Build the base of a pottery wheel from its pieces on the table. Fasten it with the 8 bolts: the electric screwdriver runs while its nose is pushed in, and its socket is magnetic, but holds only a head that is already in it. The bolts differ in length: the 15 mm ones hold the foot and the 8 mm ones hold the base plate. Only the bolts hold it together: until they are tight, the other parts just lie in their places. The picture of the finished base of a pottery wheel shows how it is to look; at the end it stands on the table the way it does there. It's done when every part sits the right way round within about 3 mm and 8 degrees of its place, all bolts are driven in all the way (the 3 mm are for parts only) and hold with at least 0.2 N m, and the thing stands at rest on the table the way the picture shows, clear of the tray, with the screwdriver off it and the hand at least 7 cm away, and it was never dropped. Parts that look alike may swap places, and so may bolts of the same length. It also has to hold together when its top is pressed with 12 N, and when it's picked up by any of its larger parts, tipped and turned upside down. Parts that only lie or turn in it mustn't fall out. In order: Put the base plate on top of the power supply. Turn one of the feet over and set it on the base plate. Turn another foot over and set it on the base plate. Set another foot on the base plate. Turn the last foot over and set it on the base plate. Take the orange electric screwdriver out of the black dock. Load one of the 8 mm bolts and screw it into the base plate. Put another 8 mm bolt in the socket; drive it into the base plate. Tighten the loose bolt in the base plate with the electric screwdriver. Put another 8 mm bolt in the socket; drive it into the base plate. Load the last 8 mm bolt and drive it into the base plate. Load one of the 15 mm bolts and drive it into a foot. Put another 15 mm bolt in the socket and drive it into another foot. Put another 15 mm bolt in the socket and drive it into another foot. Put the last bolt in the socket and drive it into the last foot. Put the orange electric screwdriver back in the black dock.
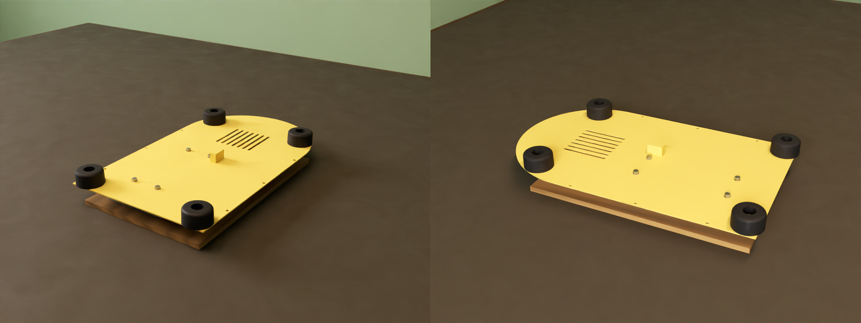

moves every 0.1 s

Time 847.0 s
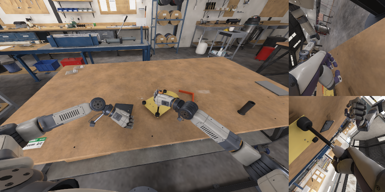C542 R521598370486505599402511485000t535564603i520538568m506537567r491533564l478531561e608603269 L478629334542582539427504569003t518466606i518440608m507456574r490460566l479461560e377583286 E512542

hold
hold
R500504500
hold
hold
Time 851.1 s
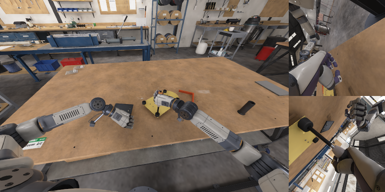C542 R521599370485505599402511485000t535564603i520538567m506537567r491532563l478531561e608602269 L478629334542582539427504569003t518466606i518440608m507456574r490460566l479461560e377584286 E512542

R500504501 L499500504498498500500
R500503501 L499501508496495501500i500499500
R500500501 L498501513492490502500
R500496501m499509490 L496501518489486503500
R500491500 L495502525486481504500
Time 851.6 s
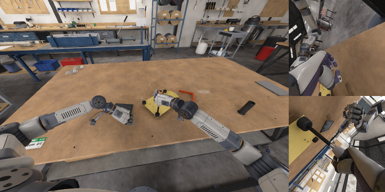C542 R521598370486505599402511485000t535564603i520538567m505537567r491532563l478531561e608602270 L477629338535587535419509559003t518466606i518439608m507456574r490460566l479461560e379584288 E512542

R500486501r498511489 L495503528484478504500
R499480504498501503500 L495502529483477503500
R498482508494501505500 L494501528483477503500t500501500
R495490514488501509500 L493502528483477503500
R493497519484502512500 L493503529483476503500e509497513
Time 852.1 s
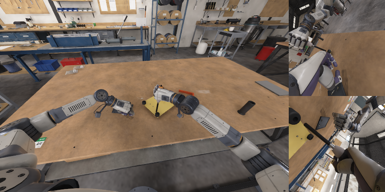C542 R520591373486511598401503486000t535564603i520538567m505537567r491532563l478531561e606600273 L473630351519596518403515520004t517467606i518439608m507456574r490460566l479461560e383585294 E512542

R490506523480503516500l500508486 L494503529484476503500
R489513524477503518500 L494503529484476502500
R488519523476503519500 L494503528484476502500
R488521521476502518500 L493503528485476502500
R489521517479502516500 L494503524487478501500
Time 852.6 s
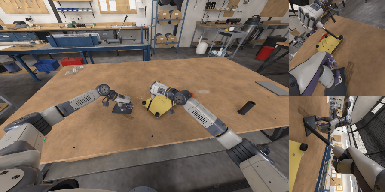C542 R514600384482543589405470495000t535564603i520538567m505537567r491532563l478531561e596600281 L470632365512599496404511475004t517467606i518439608m507456574r490460566l479461560e389585300 E512542

R490517513483502514500m500509491 L495503520489482501500
R492513508487502510500 L497502514492487501500
R495508504492501506500r499511490 L498500508496492501500
L499500503498496500500
R499501500
